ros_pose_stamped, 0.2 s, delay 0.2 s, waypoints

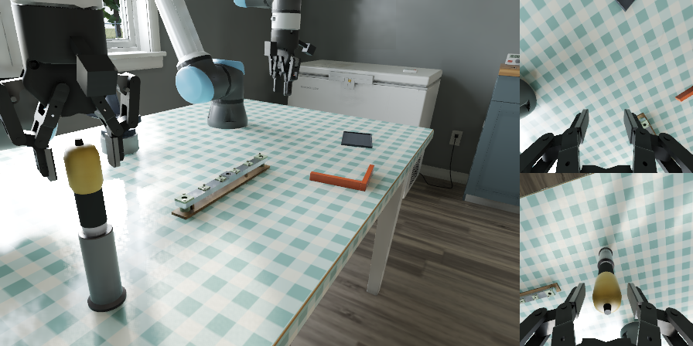R 484 -385 204, -4 0 -100, -26 -97 1, 60. L 351 300 185, 1 0 -100, 86 -50 0, 51. Camera 843 -585 342, -49 78 -39, 84 54 3
right_pose: {position: {x: 0.4839, y: -0.3851, z: 0.2037}, orientation: {x: 0.991, y: -0.131, z: -0.017, w: 0.003}}
right_gripper: {position: 0.0600}
left_pose: {position: {x: 0.3508, y: 0.3001, z: 0.1851}, orientation: {x: 0.867, y: 0.498, z: 0.003, w: 0.001}}
left_gripper: {position: 0.0506}

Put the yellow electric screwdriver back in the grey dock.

right_pose: {position: {x: 0.4870, y: -0.3857, z: 0.2717}, orientation: {x: 0.991, y: -0.131, z: -0.018, w: 0.003}}
left_pose: {position: {x: 0.3509, y: 0.3002, z: 0.1850}, orientation: {x: 0.867, y: 0.498, z: 0.003, w: -0.001}}
